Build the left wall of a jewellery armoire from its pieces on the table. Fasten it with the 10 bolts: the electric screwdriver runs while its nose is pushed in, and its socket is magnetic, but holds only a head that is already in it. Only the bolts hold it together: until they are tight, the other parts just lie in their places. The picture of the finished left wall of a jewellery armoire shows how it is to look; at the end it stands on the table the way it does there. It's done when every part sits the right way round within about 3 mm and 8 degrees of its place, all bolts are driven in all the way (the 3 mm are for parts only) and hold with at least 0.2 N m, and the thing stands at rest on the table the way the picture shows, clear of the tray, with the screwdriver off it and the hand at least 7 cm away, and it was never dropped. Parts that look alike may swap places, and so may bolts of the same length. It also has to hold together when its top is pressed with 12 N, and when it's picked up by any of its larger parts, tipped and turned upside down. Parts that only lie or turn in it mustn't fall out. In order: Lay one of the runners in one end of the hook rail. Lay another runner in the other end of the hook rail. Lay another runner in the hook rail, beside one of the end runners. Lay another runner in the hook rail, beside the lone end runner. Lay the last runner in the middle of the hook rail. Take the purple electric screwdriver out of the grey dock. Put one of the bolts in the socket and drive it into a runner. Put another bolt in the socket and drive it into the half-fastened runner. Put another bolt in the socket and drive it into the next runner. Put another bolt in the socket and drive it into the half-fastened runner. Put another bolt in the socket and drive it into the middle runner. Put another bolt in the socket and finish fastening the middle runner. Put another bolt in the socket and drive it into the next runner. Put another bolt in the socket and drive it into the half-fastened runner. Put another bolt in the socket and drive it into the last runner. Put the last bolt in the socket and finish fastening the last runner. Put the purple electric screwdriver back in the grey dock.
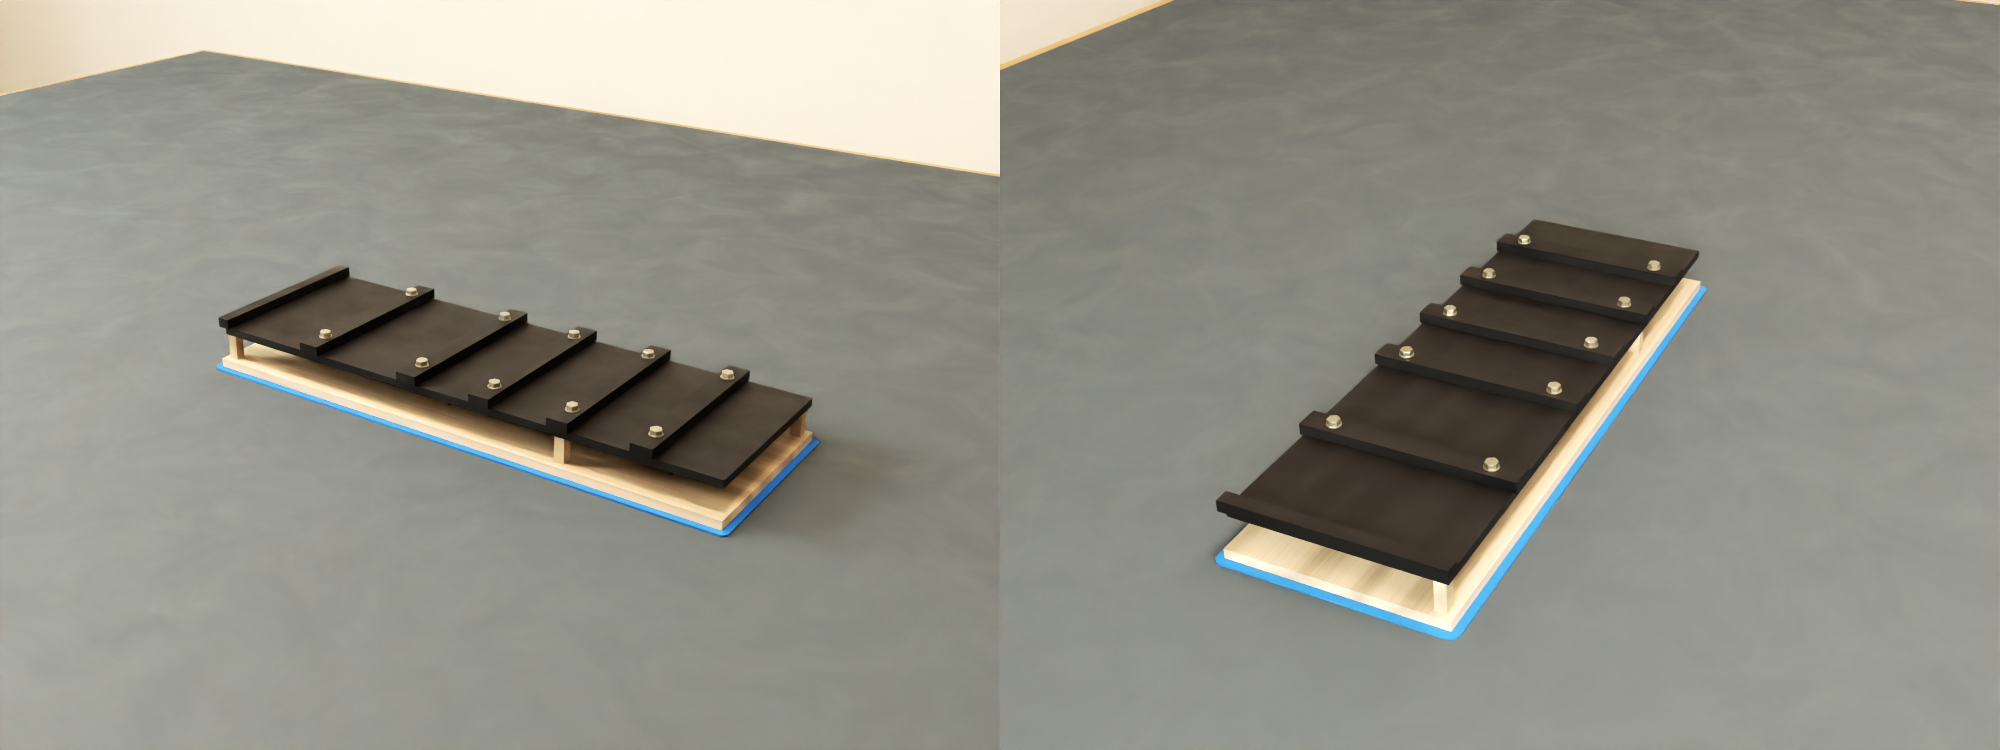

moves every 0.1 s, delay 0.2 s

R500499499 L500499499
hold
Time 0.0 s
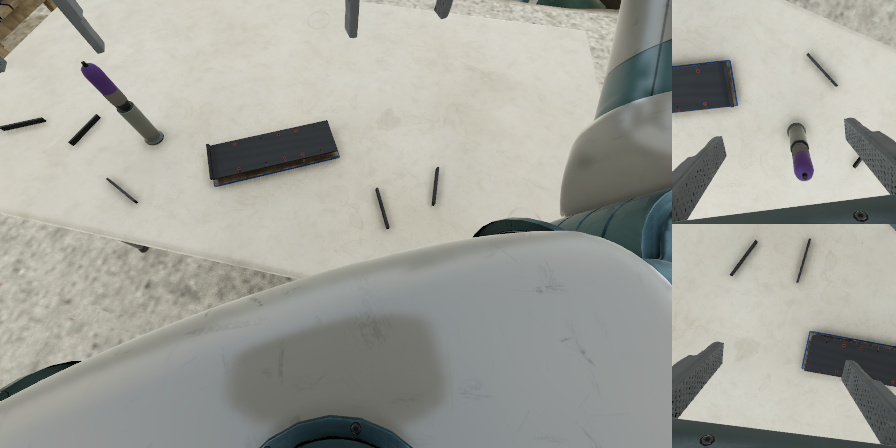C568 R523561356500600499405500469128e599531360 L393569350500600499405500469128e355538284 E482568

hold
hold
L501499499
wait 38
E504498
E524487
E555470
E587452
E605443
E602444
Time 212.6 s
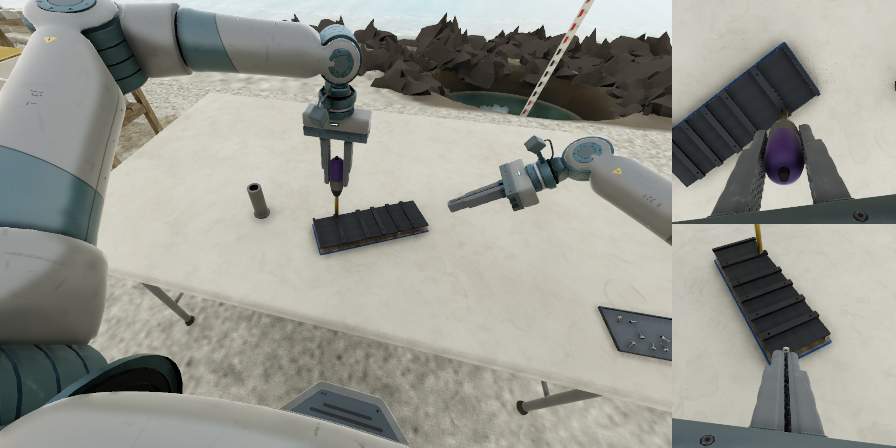C550 R573623373426566516530511595002e649579281 L501605375499600500403500522033e419528355 E514550

R479497514506497504500
R485498509504498502500
R491498505
hold
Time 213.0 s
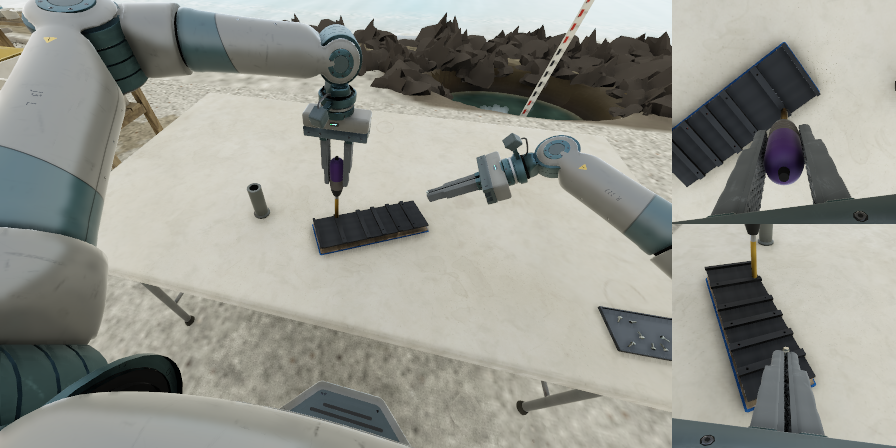C550 R563622380421559517523502597002e642584288 L501605375500600500403500522033e419528355 E514550

R499499500501500500500
R500499499
hold
hold
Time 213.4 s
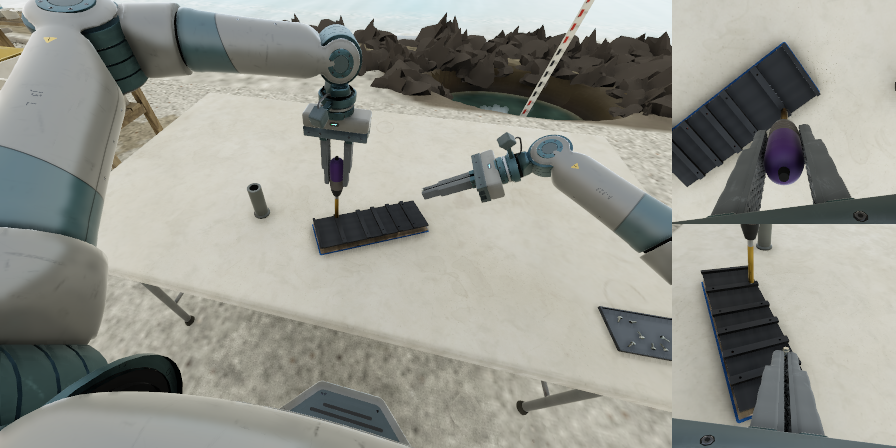C550 R560622382420558518522500598002e641585289 L501605375500600500403500522033e419528355 E514550

R499499499
hold
hold
hold
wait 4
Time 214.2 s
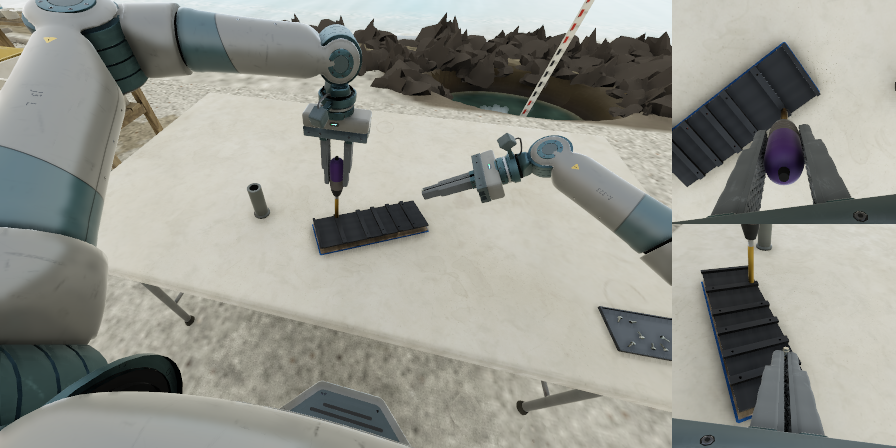C550 R560622382420558518522500598002e641585289 L501605375500600500403500522033e419528355 E514550

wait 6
L500500499
L500502499
L500504499
L499505499
L499505499
hold
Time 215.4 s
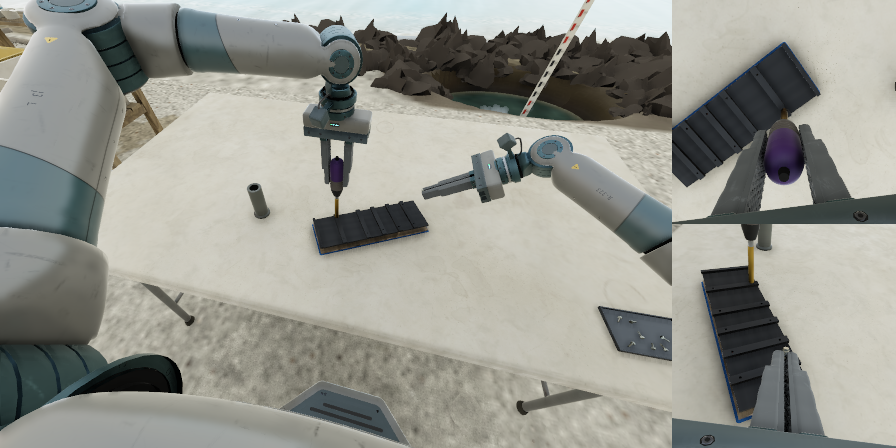C550 R560622382420558518522500598002e641585289 L501605375499600500403499522033e419529355 E514550

hold
L500504500
hold
hold
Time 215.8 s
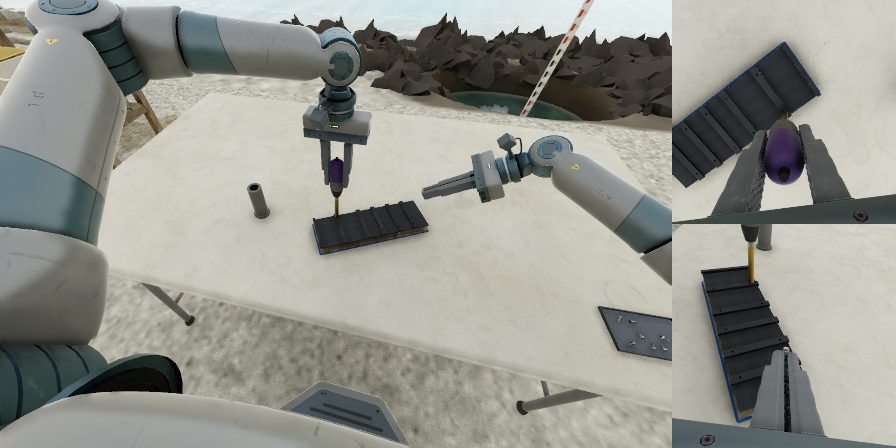C550 R560622382420558518522500598002e641585289 L501606375500600500403500522033e419529355 E514550

L499503499
hold
hold
hold
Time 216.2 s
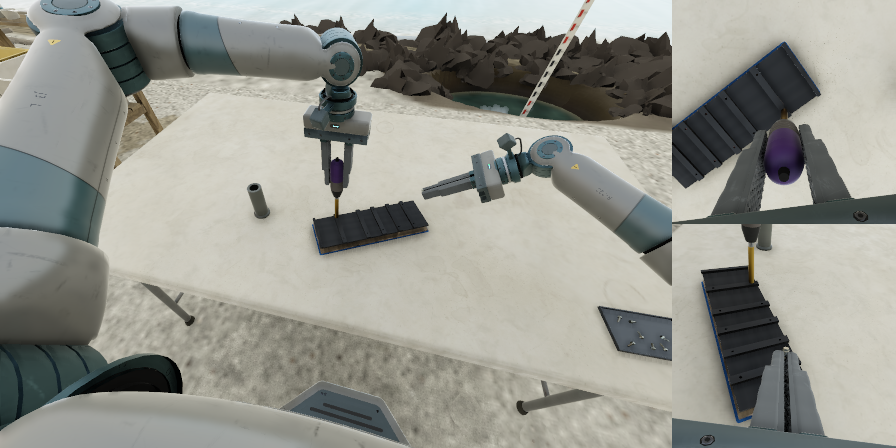C550 R560622382420558518522500598002e641585289 L501606375499600499403499522033e420529356 E514550

hold
hold
hold
hold
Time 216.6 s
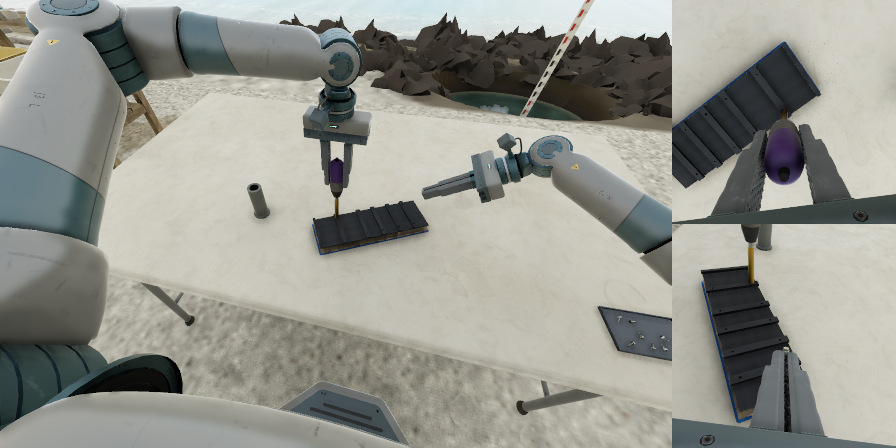C550 R560622382420557518522500598002e641585289 L501606375500600500403500522033e419529355 E514550

L499503500
hold
hold
hold
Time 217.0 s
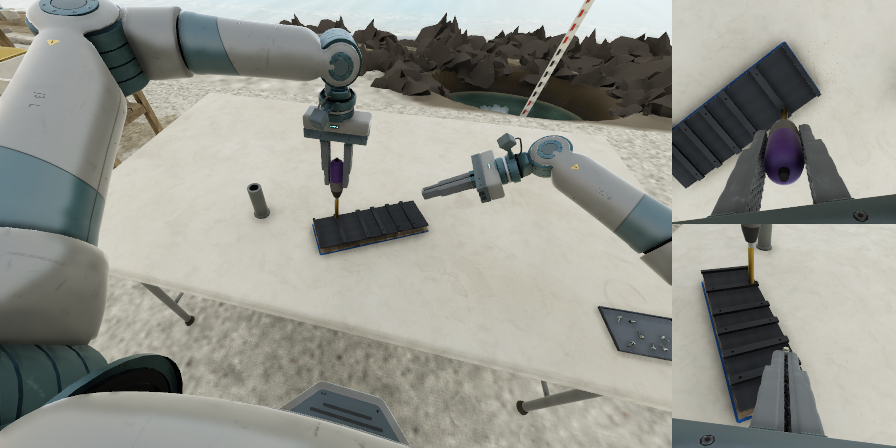C550 R560622382420557518522500598002e641585289 L501606375500600499403500522033e419529355 E514550

hold
hold
hold
hold
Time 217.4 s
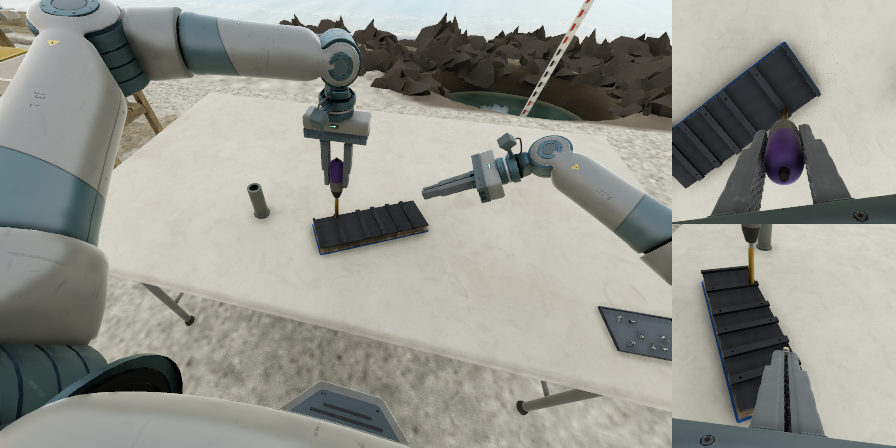C550 R560622382420558518522500598002e641585289 L501606375500600499403500522033e419530355 E514550

hold
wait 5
L498502499501500499500
L496500500500500497500
L492499501499500493500
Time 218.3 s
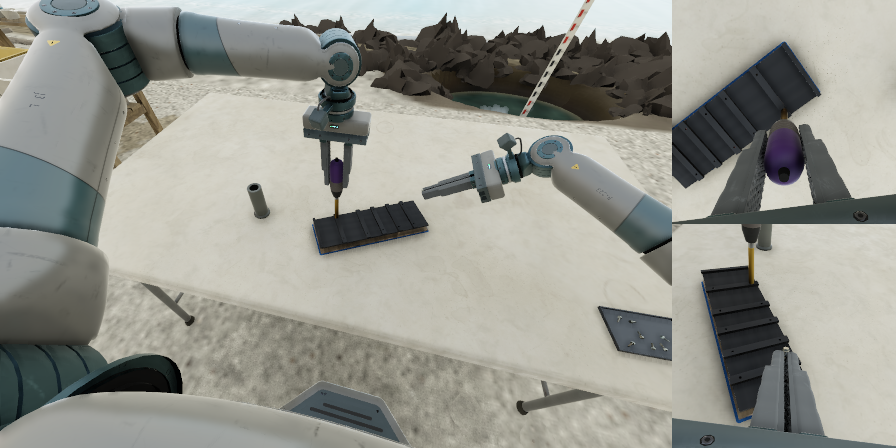C550 R560622382420558518522500598002e641585289 L501606375500600499403500522033e419530355 E514550

L487499503498500488500
L482500505497500484500
L479501506496500481500
L478503506496500480500
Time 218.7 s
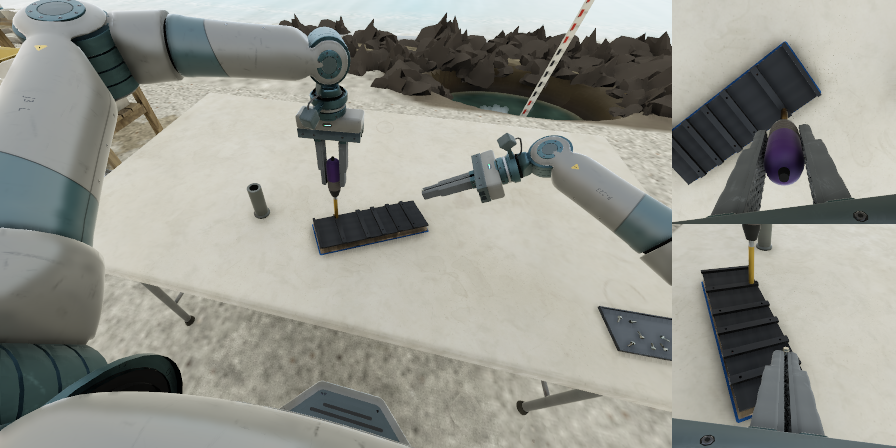C550 R560622382420557518522500598002e641585289 L500606375504600498403504522033e413531354 E514550

L478504505496500480500e450526479
Re499499503 L481502504497500483500
L488494502
L497482501
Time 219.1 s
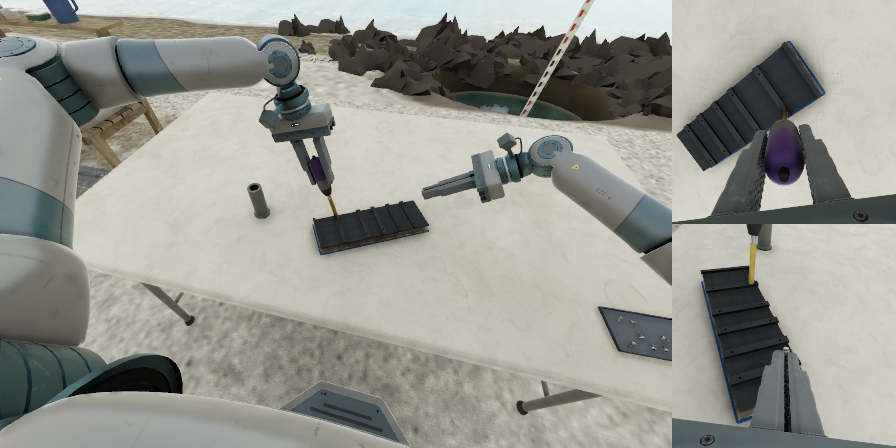C550 R560621382420558518522500598002e641585289 L492607377529595492407530521033e395540348 E514550

L507468501501500499500
L517461503
L531463506500500498500
L545468509499500498500
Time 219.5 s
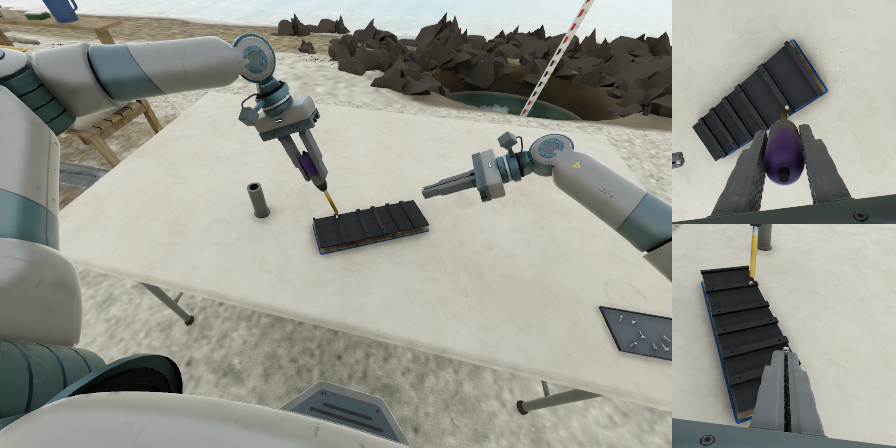C550 R560621382420558518522500598002e641584289 L490602378538592491410539521033e389540344 E514550

L554474509499500497500e547487520
L558476509
L558477510500499497500
L557476511500499497500
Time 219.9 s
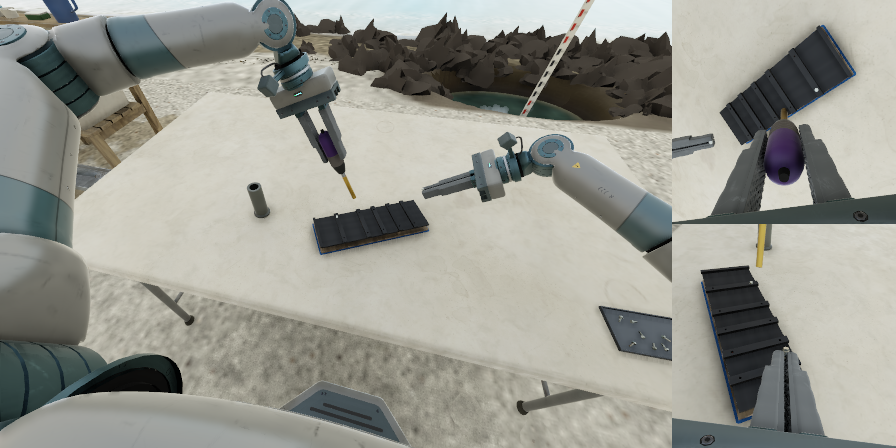C550 R560621382420558518522500598002e641584289 L501592381539591490411540521033e400535350 E514550

L555477512500499496500
L553480511500500496500e550494511
L551487508
L545496505500500497500
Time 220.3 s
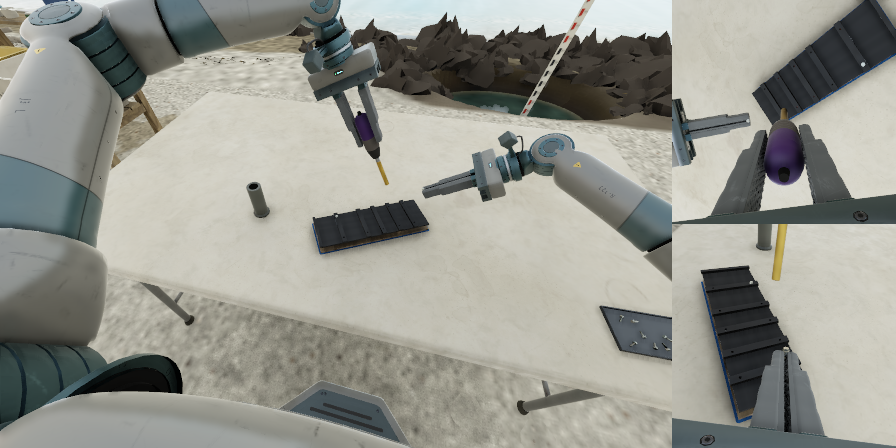C550 R560621382420558518522500598002e641583289 L523583385542590489412544520033e418531355 E514550

L533508501
L521514499
L510514498
L505510497
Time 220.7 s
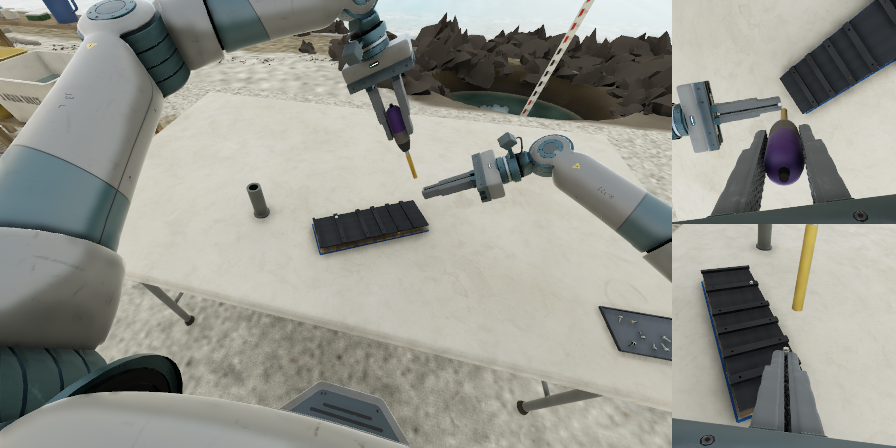C550 R560621382420557518522500598002e641584289 L538581388545589489413546520033e432531358 E514550

hold
hold
hold
hold
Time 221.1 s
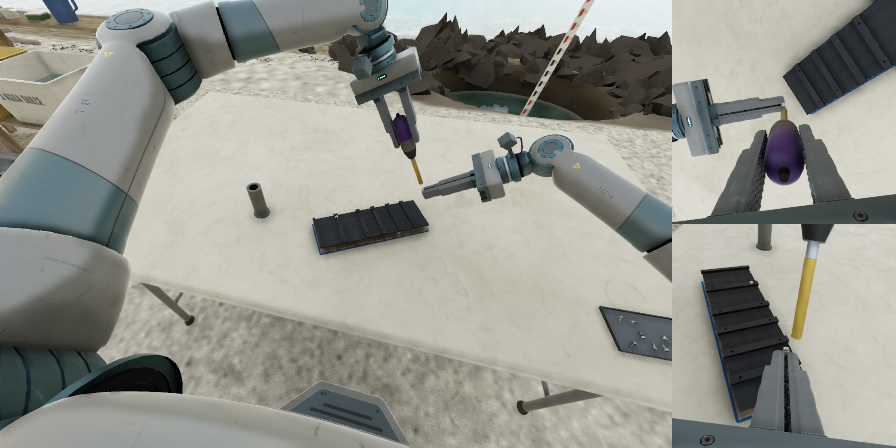C550 R560621382420558518522500598002e641584289 L543586387545588489414547520033e435534359 E514550

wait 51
R499498499500500500505
R499497501
R499495503
R498493504
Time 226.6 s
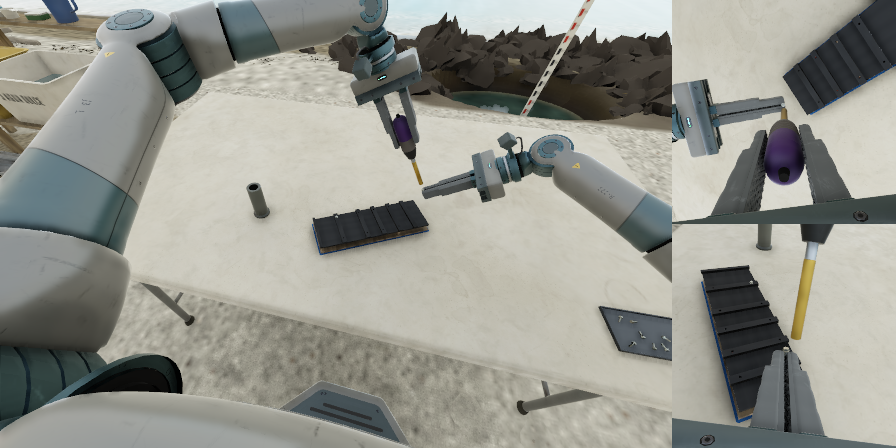C550 R560621382420557518522500598002e641584289 L542586387545588489414547520033e435534359 E514550

R497493503
R497493502
R498494501
R498496500
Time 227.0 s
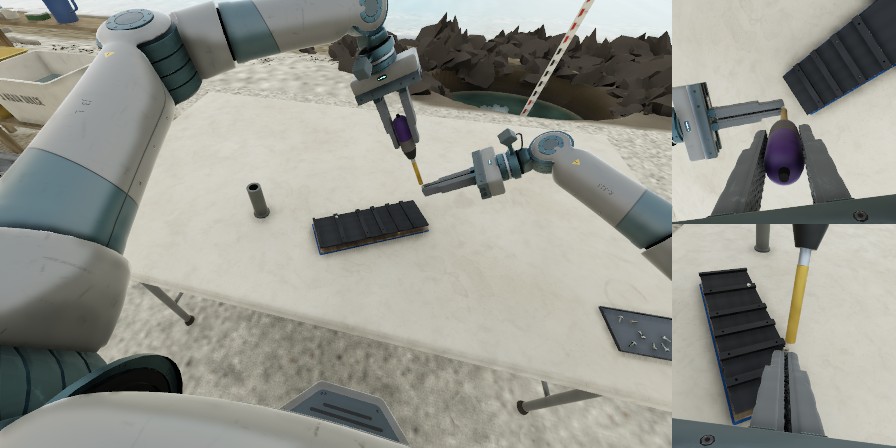C550 R559620383420557518522500598002e640583290 L542586387545588489414547520033e435534359 E514550

R498497500
R497499499
hold
R499498497
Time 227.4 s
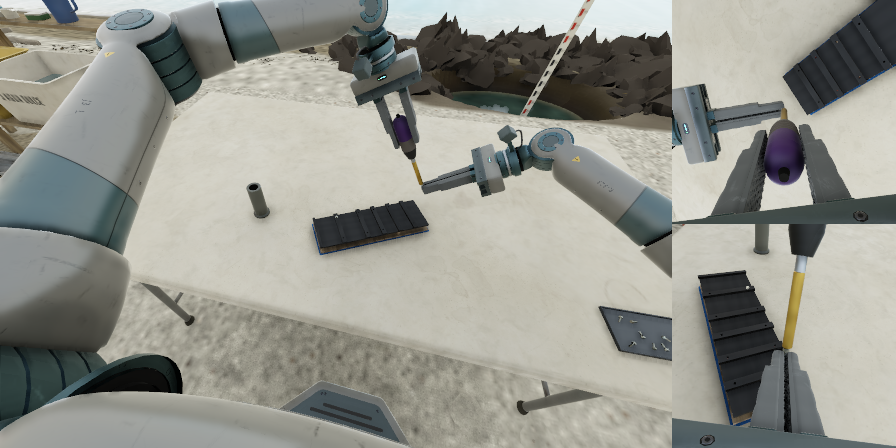C550 R559619384420557518522500598002e640582290 L542586387545588489414547520033e435534359 E514550

hold
R501497498
R501497500
R500497501
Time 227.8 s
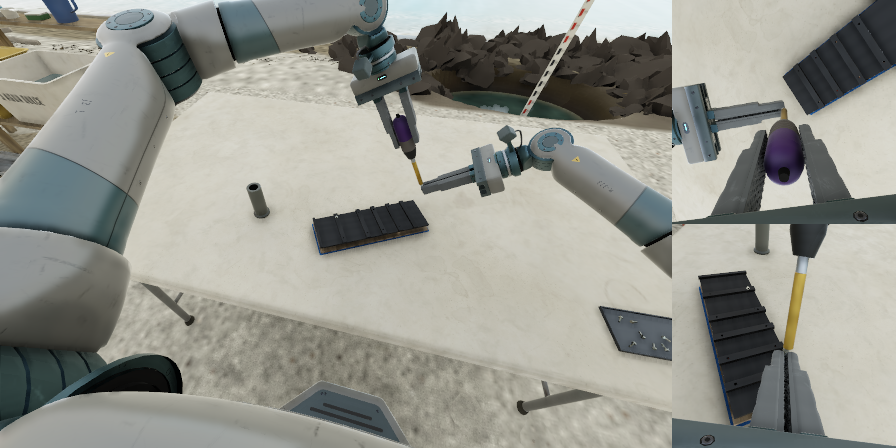C550 R559619383420558518522500598002e640582290 L542586387545588489414547520033e435534359 E514550

R499498501
R497497500
R496496499
R495494499
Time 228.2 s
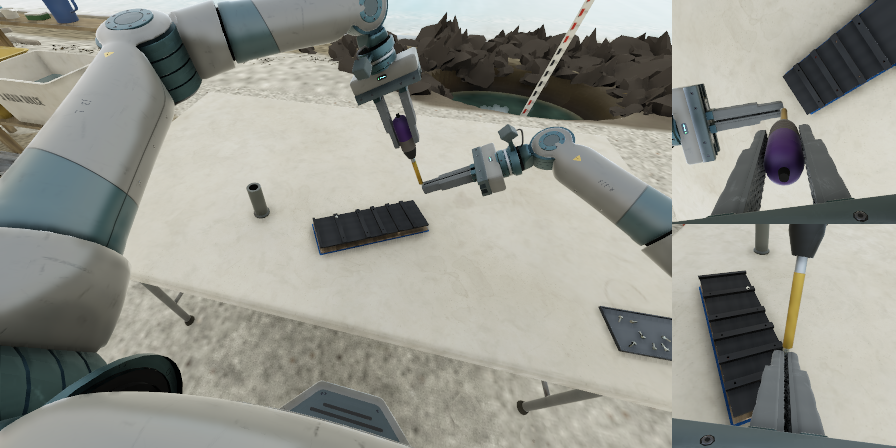C550 R559618384420558518522500598002e640582290 L542586388545588489414547520033e434534359 E514550

R495493499500500501500
R494492500
R494492500
R494493500
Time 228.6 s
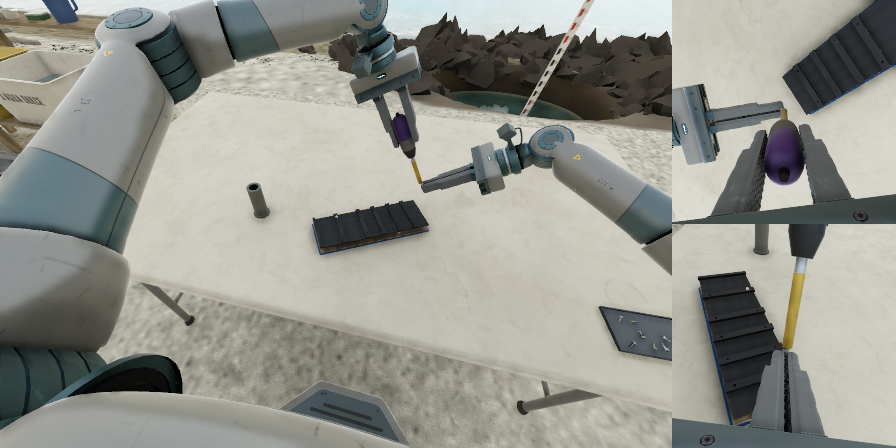C550 R559618384421558518522500597002e640582291 L542586388545589489414546520033e435534359 E514550

hold
hold
hold
R499498499
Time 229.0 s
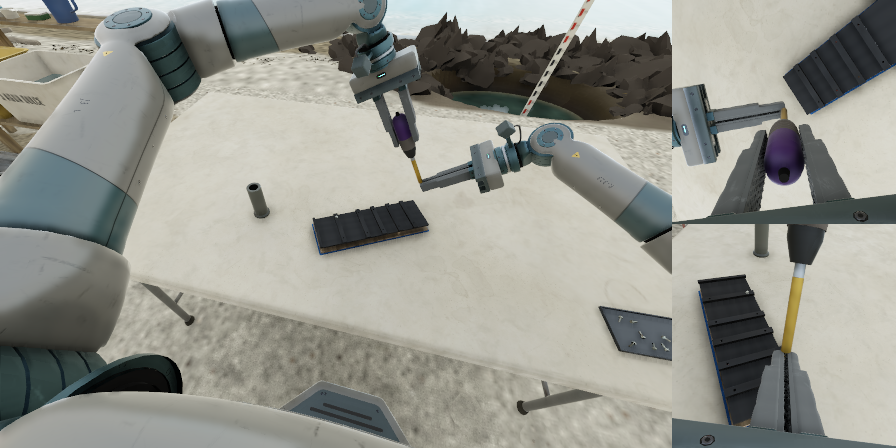C550 R557617384421558518522500597002e640581291 L542586388545588489414547520033e434534359 E514550

R500500499500500501505
R501502499
R500501499
hold
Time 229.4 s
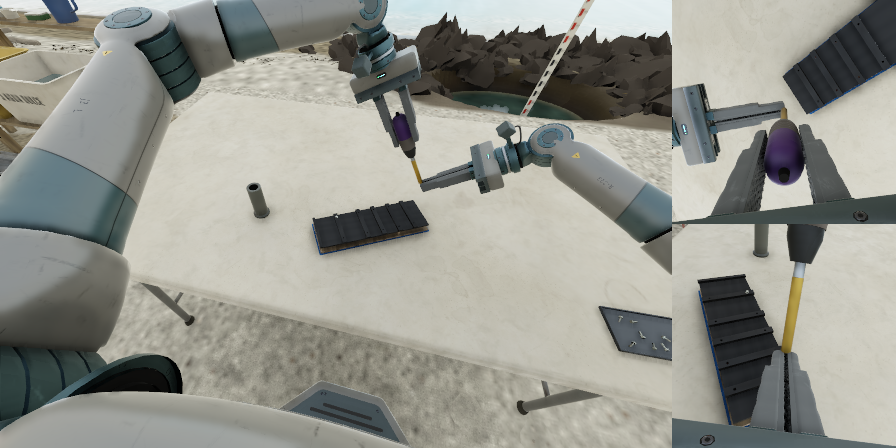C550 R558617384420558518522500597002e640582291 L542586388545589489414546520033e434533359 E514550

R500499499
hold
R499499499
hold
hold
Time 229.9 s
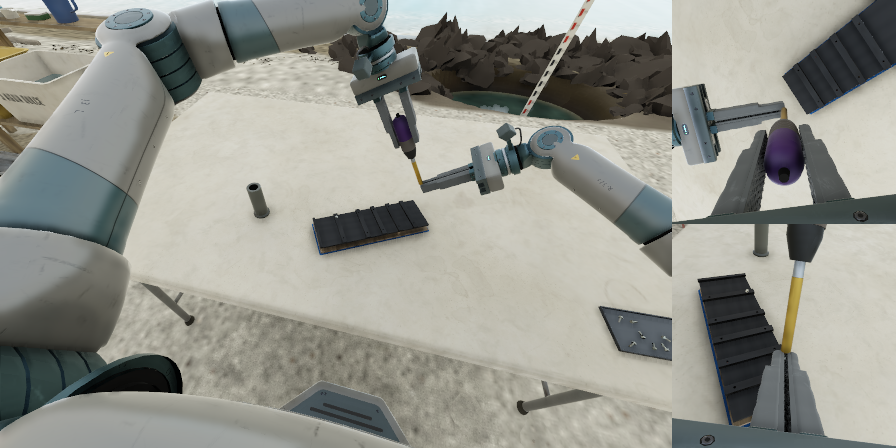C550 R558618384420557518522501597002e640582291 L542586387545589489414547520033e435534359 E514550

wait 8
R499499499500500500514
R499499499500500500509
hold
hold
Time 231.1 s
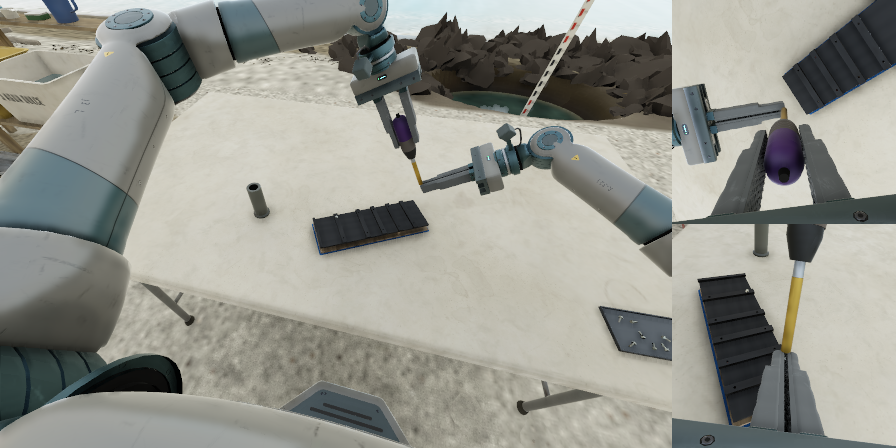C550 R558618384420557518522501597002e640582291 L542586387545589489414546520033e435534359 E514550

hold
L496493500
L492488500
R503496498 L484483497501500502500e493488497
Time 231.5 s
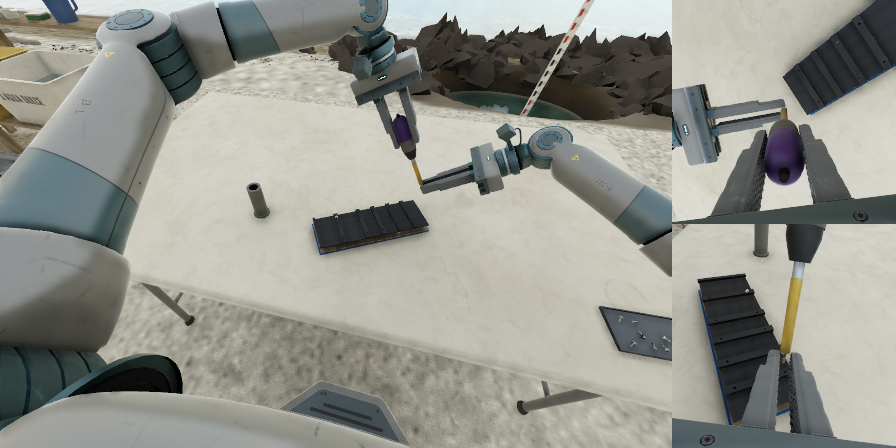C550 R558618384420557518522501597011e640582291 L542586387545588489414547520033e435534359 E514550

R509492497500500500504 L476482490502500505500
R521486492500500499500 L467489478503500510500
R532483485500499497500 L459498466503500514500
R542487476500499493500 L455507458504500518500e483477492
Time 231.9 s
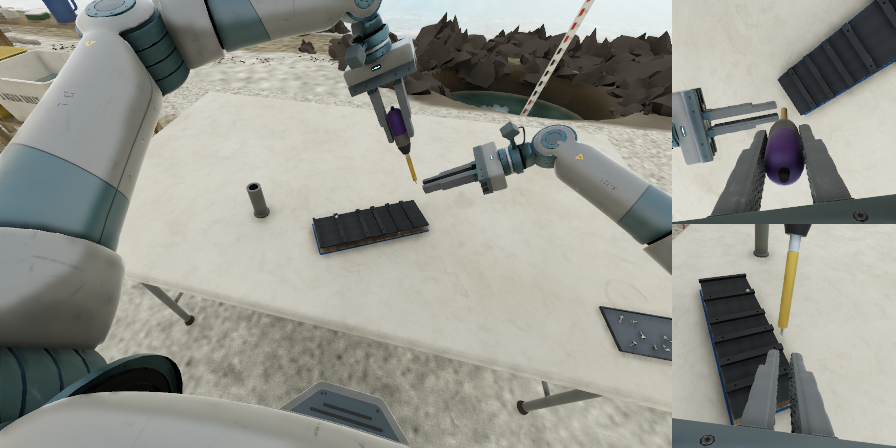C550 R559617384420557518522501597012e640582290 L538582387543590490413544520033e432530357 E514550

R548495467500498490500 L453510456504500519500
R550503462499498487500 L454512456504500520500
R548508459499498486505 L453515456503500519500e493481492
R547510459499498485500 L459520461503500517500
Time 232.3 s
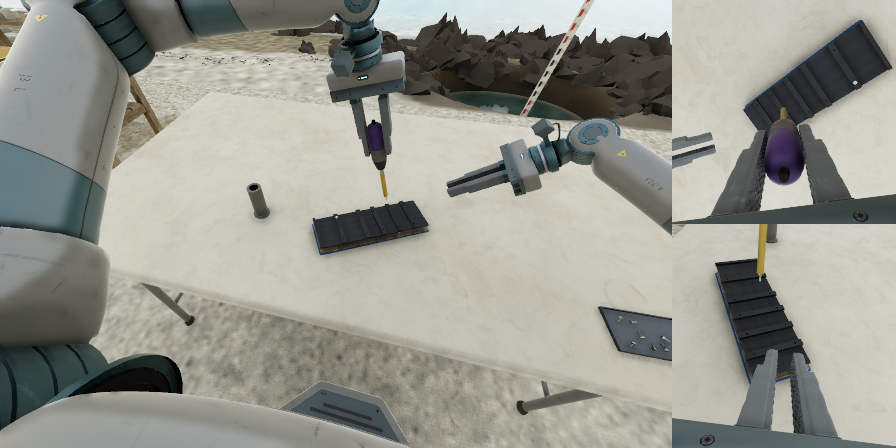C550 R575614375425564517521499598015e647577283 L522584372523597496405523522033e425522355 E514550

R547511459498497485503 L466525467503500514500
R549510459498497485500e518483469 L477528477502500510500
R549510459498497485503 L486529487
R551508459498497485500 L493524494499500503500
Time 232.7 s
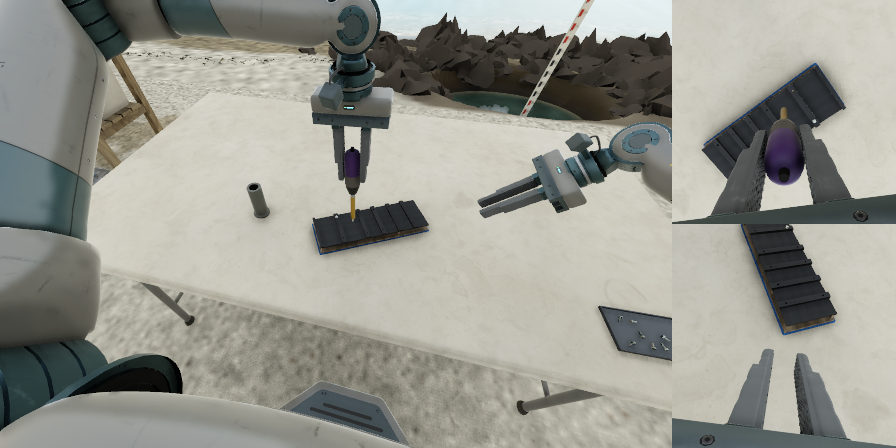C550 R592617362437576515518496598024e656572271 L509591360504600500403503522033e422516352 E514550

R552506460498497485500 L497517498
R552506462497497485500 L499508499
R550509462497497486505
R549511461497497486500
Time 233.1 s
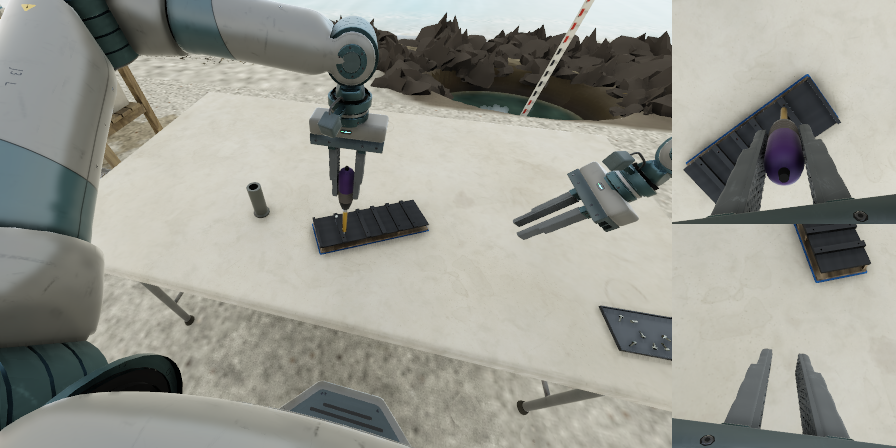C550 R610620348451586512514495599026e662566258 L506600358500600499403500522033e422520353 E514550

R548510460498497485503
R548509459498497485500
R548508460497497485503
R549508460497497485500e505490471
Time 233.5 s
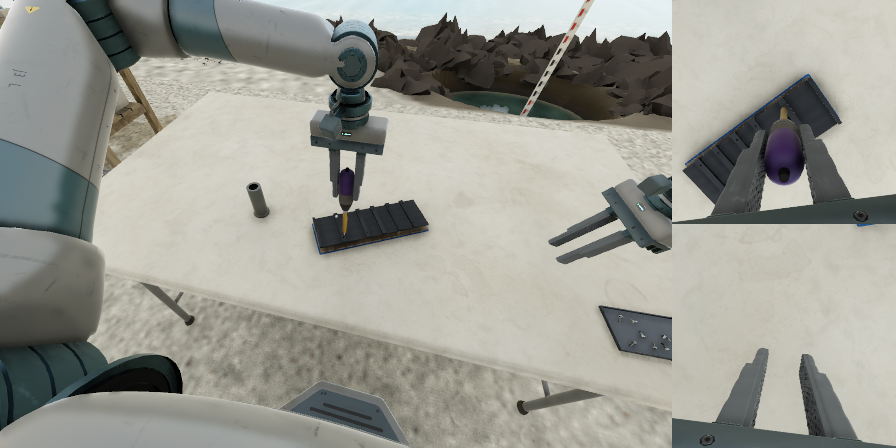C550 R628624335466594508510495599034e665563247 L506600358500600499403500522033e422520354 E514550

R551507460497497485503
R552507459497497485500
R551507459496497486500
R545512462497497487500
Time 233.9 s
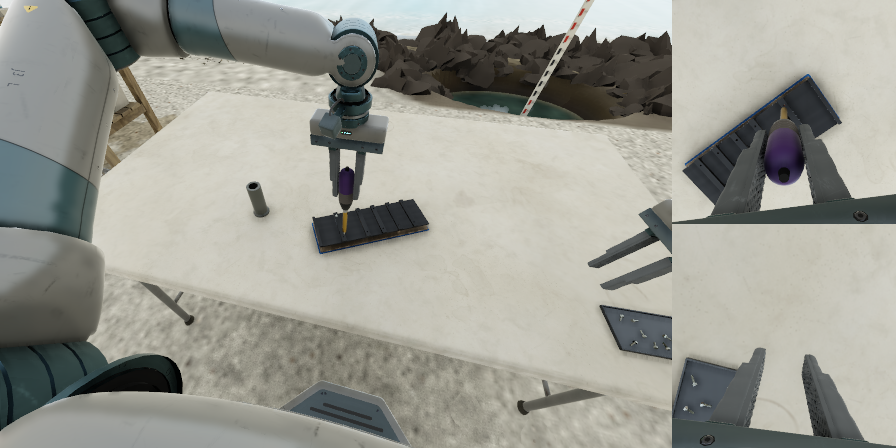C550 R645626321482598504506497600040e667559235 L506599358500600499403500522033e422520354 E514550

R539516467497498489500
R530519474498498492500
R522519481499499495505
R514517487
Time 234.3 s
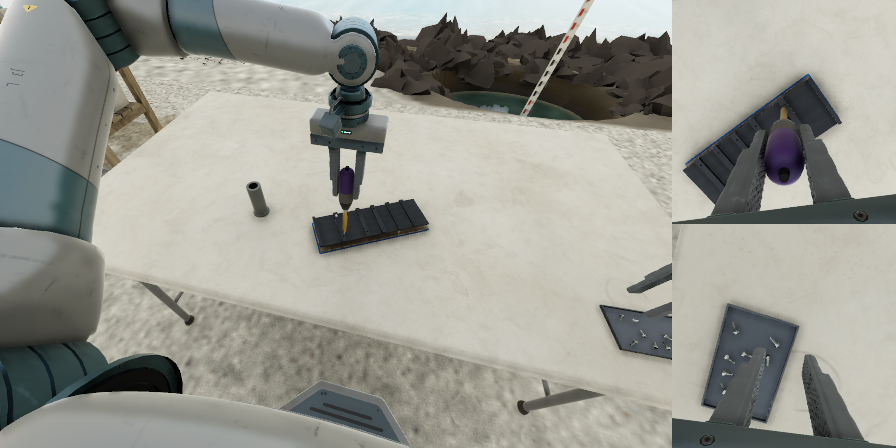C550 R661631309497600500502500600040e668557224 L506599358500600499403500522033e422520354 E514550

R508513492
R503507496500500500497
hold
hold
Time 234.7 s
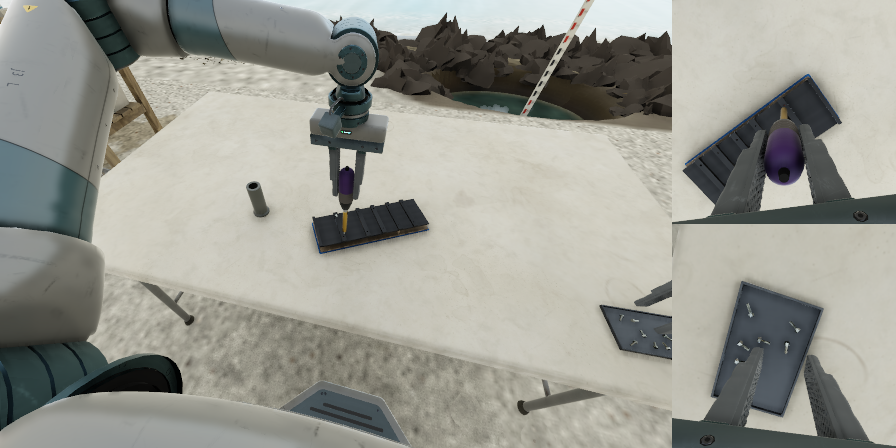C550 R666636305499600500502500600045e668557220 L506599358500600499403500522033e422520354 E514550

hold
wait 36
R499499499500500500466
R499501500500499499500 L498499498501500500500
R499503501500497499500 L498501496
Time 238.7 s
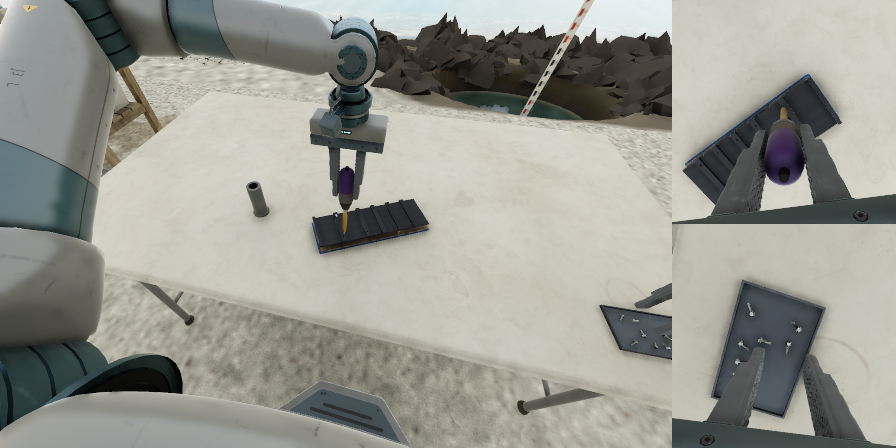C550 R666637304499600500502500600042e668557220 L506599358500600499403500522033e422520354 E514550

R499505502500496499500 L498502496
R499506502 L498503496
R499507501 L498502497
R499507500 L498502498
